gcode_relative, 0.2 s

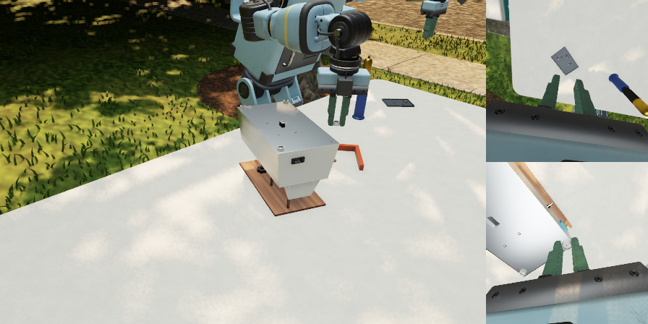R 596 -514 238, 0 0 -100, 73 68 0, 16. L 418 300 296, -1 -1 -100, 0 -100 1, 25. Base. Camera 1075 -1260 620, -63 59 -51, 67 74 1

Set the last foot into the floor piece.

T1 G91 G1 X0.5 Y-5.8 Z-8.4 A0.0 B0.0 C-0.4 S13.0
